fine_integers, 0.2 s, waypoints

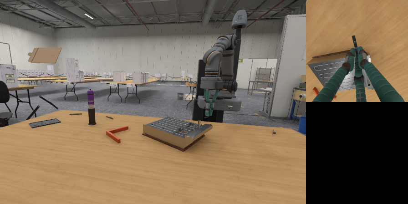R 470 -98 878, 0 2 -100, -1 100 2, 10. Base. Camera 1293 -252 1086, -96 -19 -19, -19 98 2
47013,-9810,87799,-156,31387,289,990,0,0,0

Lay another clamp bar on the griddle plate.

47606,-14808,87799,-19,31387,289,0,0,2,0
